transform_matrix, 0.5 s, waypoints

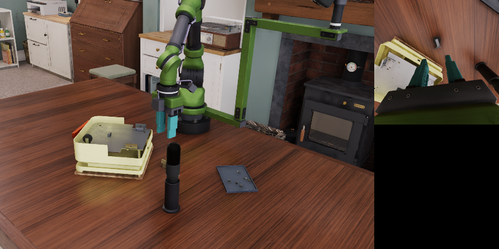R 315 165 893, 1 0 -100, 9 100 0, 40. Camera 1057 870 1362, -70 -59 -40, -66 75 5
matrix: -0.996 0.087 0.010 0.315 0.087 0.996 -0.003 0.165 -0.010 -0.002 -1.000 0.893; gripper: 0.040

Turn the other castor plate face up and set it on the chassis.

matrix: -1.000 -0.003 0.004 0.298 -0.003 1.000 0.000 0.175 -0.004 0.000 -1.000 0.861
